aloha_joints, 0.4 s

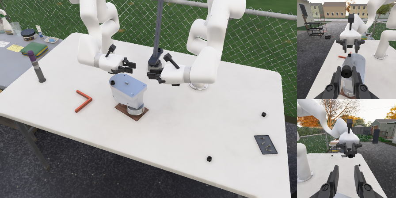R joints 80 -5 -62 136 99 74 -136, 441 14 330, 0 100 0, 100 0 1, 34. L joints 24 -11 -30 134 72 83 -124, 455 147 335, 2 -97 -23, -100 -2 0, 22. Camera 1255 409 1010, -66 -24 -71, -34 94 0
[0.426, -0.188, -0.527, 2.340, 1.257, 1.442, -2.161, 0.25, 1.390, -0.093, -1.077, 2.372, 1.736, 1.289, -2.369, 0.38]

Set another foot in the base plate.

[0.479, -0.150, -0.503, 2.423, 1.470, 1.494, -2.283, 0.00, 1.390, -0.094, -1.076, 2.372, 1.736, 1.288, -2.369, 0.38]
